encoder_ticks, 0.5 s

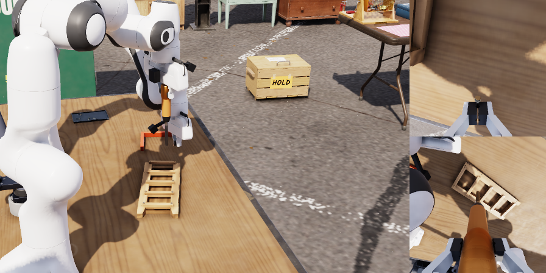R joints 33 5 14 114 -2 61 27, 455 59 324, 1 1 -100, 35 -94 0, 34. L joints 2 23 12 139 15 17 10, 535 233 54, 1 -16 -99, -19 97 -16, 2. Camera 111 -1511 940, 26 86 -43, 96 -28 2
2424,2104,2207,3343,2030,2739,2361,34,2068,2306,2187,3629,2221,2245,2156,2

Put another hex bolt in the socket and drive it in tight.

2424,2104,2207,3341,2030,2741,2361,0,1778,2280,2420,3656,2639,2358,1989,0
